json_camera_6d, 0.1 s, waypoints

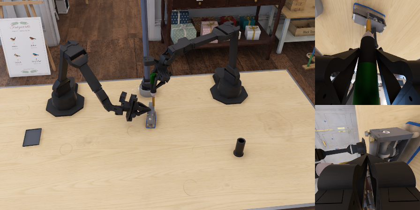R -45 21 1625, 94 5 34, -25 77 59, 0. L -20 -94 1561, -44 75 48, 25 62 -74, 31. Camera 1152, 0 -76 -64
{"right": {"position": [-0.045, 0.021, 1.625], "rotation": [0.235, 0.638, -0.733, -0.251, 0.769, 0.589], "gripper": 0.000}, "left": {"position": [-0.020, -0.094, 1.561], "rotation": [0.859, 0.206, 0.468, 0.254, 0.623, -0.740], "gripper": 0.031}}

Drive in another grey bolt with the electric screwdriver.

{"right": {"position": [-0.046, 0.020, 1.624], "rotation": [0.231, 0.640, -0.733, -0.251, 0.767, 0.590], "gripper": 0.000}, "left": {"position": [-0.021, -0.108, 1.552], "rotation": [0.855, 0.214, 0.472, 0.252, 0.624, -0.740], "gripper": 0.026}}
